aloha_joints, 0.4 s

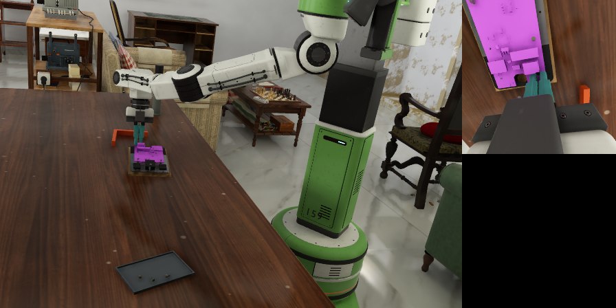R joints 57 65 78 47 -57 -93 -150, 413 -575 36, 15 17 -97, 73 -69 0, 6. Torso joints 431. Base. Camera 1533 517 629, -79 -49 -36, -56 81 13
[0.996, 1.140, 1.357, 0.827, -1.003, -1.630, -2.623, 0.07, 0.431, 0.000, 0.000, 0.000]

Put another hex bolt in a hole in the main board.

[0.994, 1.141, 1.356, 0.826, -1.002, -1.630, -2.620, 0.00, 0.431, 0.000, 0.000, 0.000]
